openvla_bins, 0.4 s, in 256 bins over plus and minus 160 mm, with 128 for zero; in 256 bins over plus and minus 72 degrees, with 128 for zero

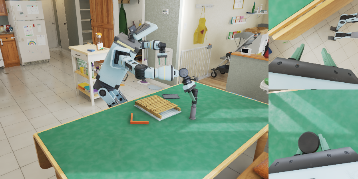R 445 66 1539, 43 90 3, -60 31 -74, 36. L 321 -293 2390, 3 100 4, -99 2 11, 60. Base. Camera 804, 0 -93 -37

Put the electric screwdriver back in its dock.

128 129 128 128 128 129 110 128 128 128 128 128 128 139 128 128 128
